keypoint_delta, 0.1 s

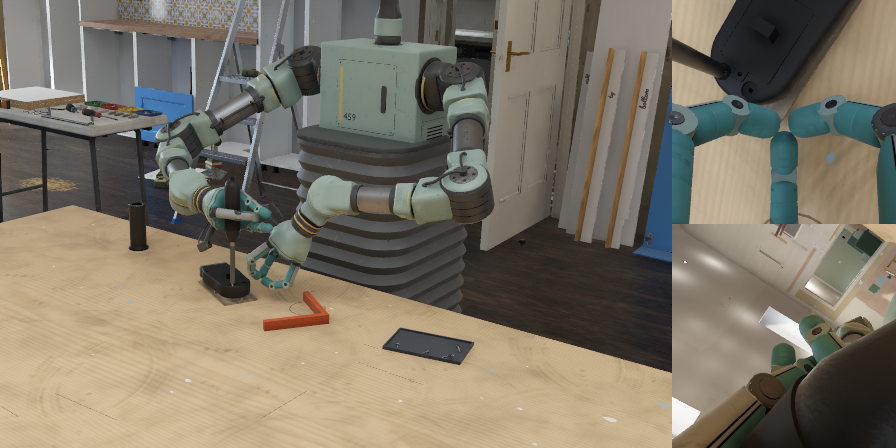R -137 495 1645, 69 2 -72, 72 1 69, 26, tips 0 27 135, 14 13 156, -14 8 156. L -140 647 1723, -58 80 13, 4 -13 99, 7, tips 0 12 133, 10 -6 133, -10 -6 133. Base. Camera 689, 1 29 96, 100 -3 0

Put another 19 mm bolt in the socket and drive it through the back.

R500512500496496497503495503t502509492i501498500m499495498 L500500500t500500500i500500500m500500500 B500500500
